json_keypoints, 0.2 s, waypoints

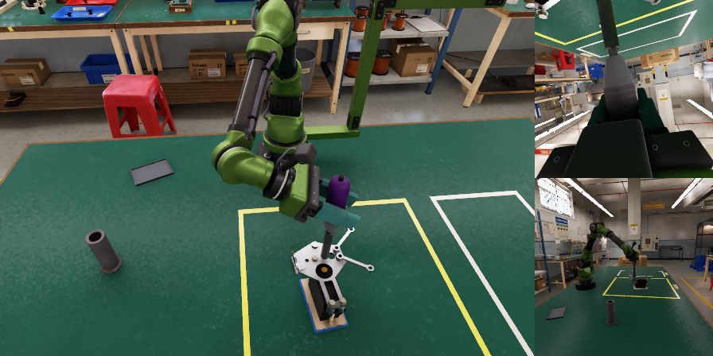R 430 51 244, 20 89 -41, -98 22 0, 40. Camera 801 -128 683, -73 7 -68, 9 100 0
{"arm": {"points": [406.7, -56.4, 292.7, 459.6, 44.3, 244.0, 400.7, 57.2, 244.2]}}

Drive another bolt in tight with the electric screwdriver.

{"arm": {"points": [406.1, -55.5, 287.7, 454.3, 46.2, 239.1, 405.0, 57.0, 239.1]}}
